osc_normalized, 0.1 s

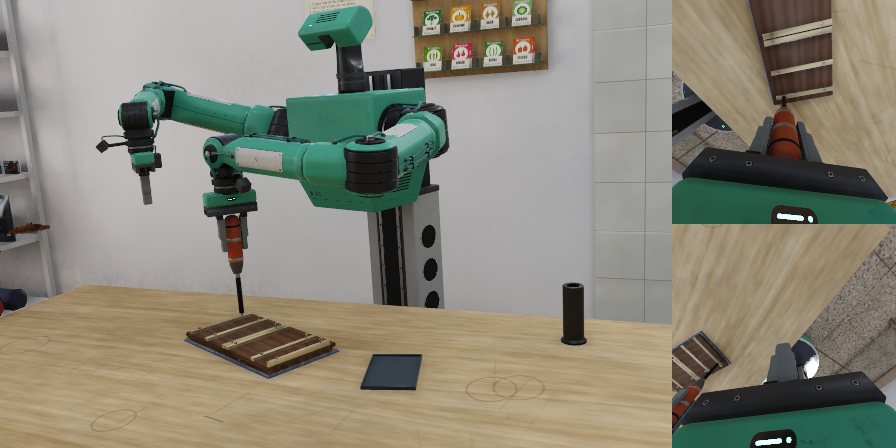R 519 -292 273, 0 0 -100, -41 -91 0, 0. L 509 42 190, -1 -1 -100, 90 -43 0, 34. Base. Camera 1435 1323 528, -68 -70 -19, -70 71 -8

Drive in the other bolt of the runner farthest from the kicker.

[0.000, 0.000, 0.000, 0.000, 0.000, 0.000, 1.00, 0.000, 0.000, 0.000, 0.000, 0.000, 0.000, 1.00, 0.000, 0.000, 0.000]
